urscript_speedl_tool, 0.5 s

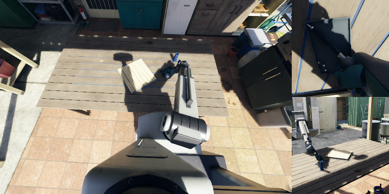R 175 851 601, -92 26 28, 19 95 -26, 0, tips 35 65 102, 18 32 74, 5 29 74, -8 26 68, -19 27 69. Base. Camera 884, 0 93 36, 100 0 0

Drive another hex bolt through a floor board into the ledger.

speedl(in_tool([0.003, 0.007, 0.002, 0.00, 0.00, 0.00]), a=5)
rq_move(255)
set_thumb([0.000, 0.000, 0.000])
set_index([0.000, 0.000, 0.000])
set_middle([0.000, 0.000, 0.000])
set_ring([0.000, 0.000, 0.000])
set_little([0.000, 0.000, 0.000])
set_base([0.000, 0.000, 0.000])
